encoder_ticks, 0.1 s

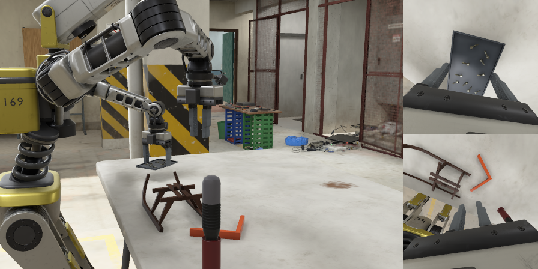R joints 127 50 -119 117 -69 80 20, 380 -200 272, 0 0 -100, 64 -77 0, 26. L joints 68 73 -89 99 -100 72 67, 400 394 64, 0 0 -100, 64 -77 0, 96. Torso joints 413. Base. Camera 27 -1250 447, 32 93 -16, 95 -32 0
3491,2613,691,3383,1261,2959,2274,26,2822,2877,1039,3174,909,2865,2815,96,413,0,0,2048

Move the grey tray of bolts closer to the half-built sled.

3492,2615,691,3385,1260,2959,2275,26,2812,2898,1040,3273,884,2869,2997,80,413,0,0,2048
